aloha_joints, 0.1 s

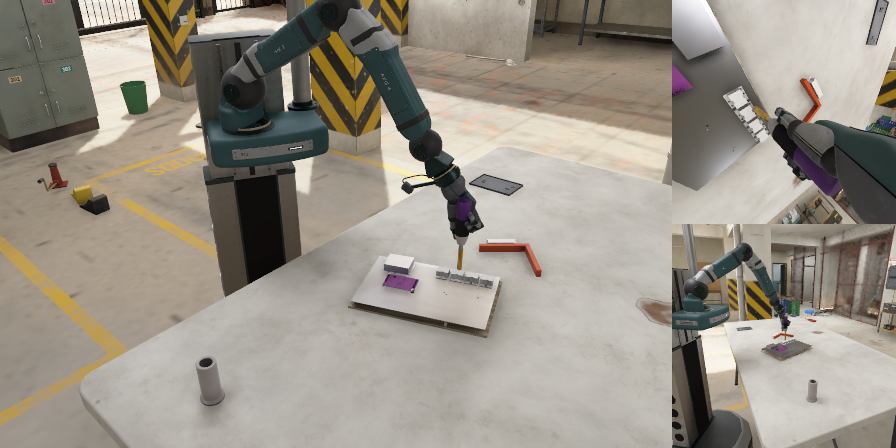R joints -48 49 102 -9 -103, 505 445 158, 84 6 -54, -43 69 -59, 0, tips 71 93 77, 22 47 84, 5 40 72. Torso joints 716. Base. Camera 1520 -133 815, -85 21 -48, 26 96 -4
[-0.843, 0.847, 1.775, -0.154, -1.806, 0.00, 0.071, 0.093, 0.077, 0.022, 0.047, 0.084, 0.005, 0.040, 0.072, 0.716, 0.000, 0.000, 0.000]

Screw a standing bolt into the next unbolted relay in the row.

[-0.841, 0.844, 1.777, -0.151, -1.806, 0.00, 0.064, 0.096, 0.080, 0.022, 0.045, 0.078, 0.005, 0.042, 0.066, 0.716, 0.000, 0.000, 0.000]
